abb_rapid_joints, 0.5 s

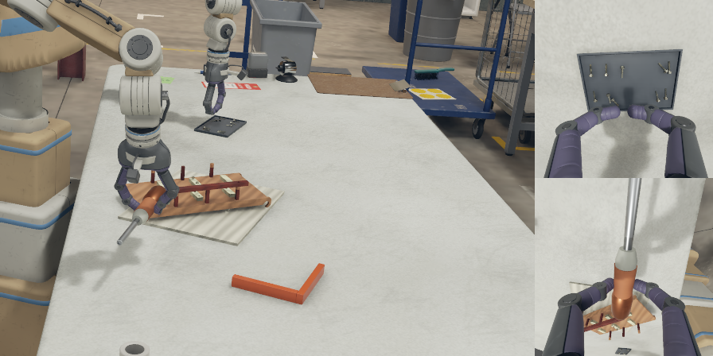R joints 94 34 -130 44 -58 44 -77, 481 -407 101, -2 28 -96, -100 -10 0, 23, tips 0 -20 145, 0 19 145. L joints 91 55 -122 97 -58 -4 -143, 354 409 30, 0 1 -100, -8 -100 -1, 9, tips 0 13 130, 0 -12 130. Torso joints 508. Base. Camera 999 -1784 739, -20 91 -36, 96 25 9
T_ROB_R: MoveAbsJ [94.1,33.9,-130.0,43.6,-58.5,44.3,-77.0], vmax, fine, tool0;
T_ROB_R: g_MoveTo 22.9;
T_ROB_R: Set_thumb [0.0,-20.1,144.6];
T_ROB_R: Set_index [0.0,19.4,145.0];
T_ROB_L: MoveAbsJ [91.0,54.9,-122.5,96.8,-57.6,-3.9,-143.5], vmax, fine, tool0;
T_ROB_L: g_MoveTo 8.6;
T_ROB_L: Set_thumb [0.0,12.9,129.9];
T_ROB_L: Set_index [0.0,-12.3,130.3];
Set_torso [507.9];
Set_base [0.0,0.0,0.0];

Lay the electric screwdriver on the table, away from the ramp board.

T_ROB_R: MoveAbsJ [83.5,27.5,-137.6,26.3,-46.9,56.4,-71.5], vmax, fine, tool0;
T_ROB_R: g_MoveTo 8.2;
T_ROB_R: Set_thumb [0.0,1.0,136.1];
T_ROB_R: Set_index [0.0,-12.5,129.0];
T_ROB_L: g_MoveTo 8.9;
T_ROB_L: Set_thumb [0.0,12.9,129.7];
T_ROB_L: Set_index [0.0,-12.6,130.4];
Set_base [-0.1,0.2,0.0];
